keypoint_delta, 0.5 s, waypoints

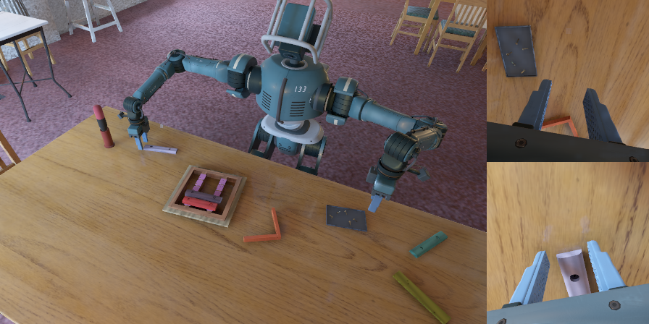R -440 932 1138, 1 100 0, 17 -1 98, 46. L 401 691 598, 0 100 0, -44 0 -90, 39. Base. Camera 1718, 2 67 74, 100 -3 0

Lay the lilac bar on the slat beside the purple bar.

R500513500501500500500501500 B500500500
